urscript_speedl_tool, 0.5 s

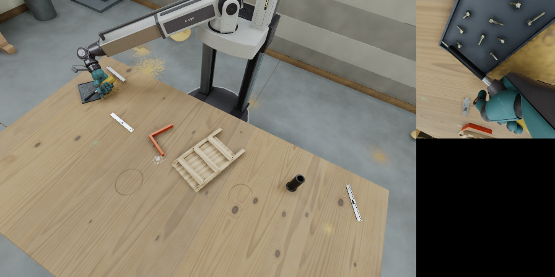R -471 889 817, 47 -4 -88, 22 97 7, 0, tips 36 64 103, 19 31 74, 5 28 74, -8 26 68, -20 27 69. Base. Camera 943, 6 84 54, 100 -7 0

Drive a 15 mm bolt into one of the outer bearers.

speedl(in_tool([0.001, -0.004, 0.001, 0.00, 0.00, 0.00]), a=5)
rq_move(255)
set_thumb([0.000, 0.000, 0.000])
set_index([0.000, 0.000, 0.000])
set_middle([0.000, 0.000, 0.000])
set_ring([0.000, 0.000, 0.000])
set_little([0.000, 0.000, 0.000])
set_base([0.000, 0.000, 0.000])
